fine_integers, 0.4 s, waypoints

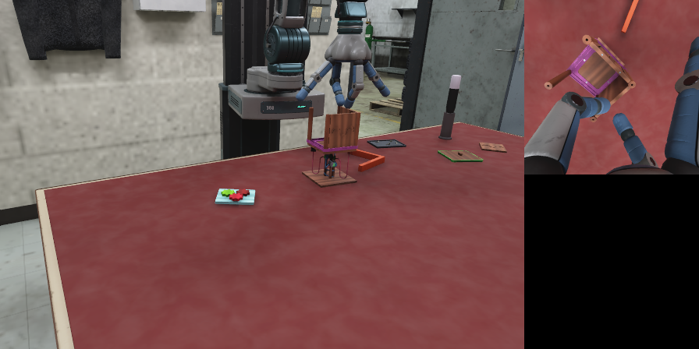R 526 73 987, 3 0 -100, 99 10 3, 13, tips 0 -16 157, 124 0 138, 0 16 157, -124 0 138. Base. Camera 1449 -400 1169, -90 25 -36, 27 96 2
52646,7331,98740,20869,23178,388,1310,0,-1591,15736,12368,0,13847,0,1618,15743,-12399,0,13790,0,0,0

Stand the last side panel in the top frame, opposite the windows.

52657,7343,100343,20875,23192,357,1287,0,-1590,15721,12372,0,13789,0,1626,15742,-12342,0,13824,-6,0,-1
